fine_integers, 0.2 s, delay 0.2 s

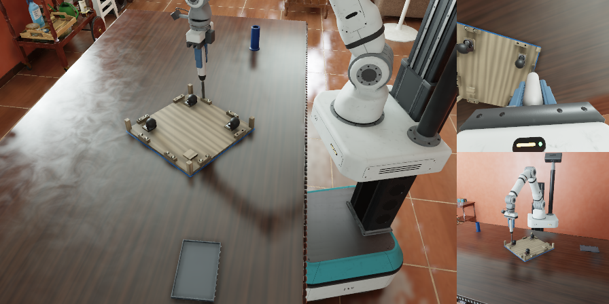R 514 -269 171, 0 0 -100, -52 -85 0, 30. Base. Camera 612 829 776, -13 -72 -68, -99 17 0
51372,-26897,17104,-30247,8489,-43,2994,0,0,0

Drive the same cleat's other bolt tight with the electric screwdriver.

51342,-26813,18172,-30249,8482,-38,0,0,1,-4
